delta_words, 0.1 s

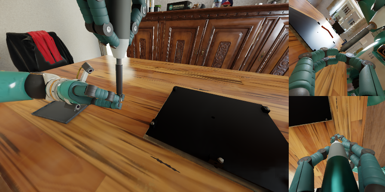R -42 8 192, -14 99 1, -55 -7 -83, 23, tips 0 -22 145, 12 19 146, -12 18 147. L -53 135 191, 97 3 -24, -15 -73 -67, 0, tips 0 6 129, 12 -5 131, -12 -4 130. Base. Camera 1003, 0 54 84, 100 0 0

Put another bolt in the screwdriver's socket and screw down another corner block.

R tipnear 1 cw 9 close 15t500523490i500480492m500485495 L right 0t500497498i500503498m500501499 B500500500
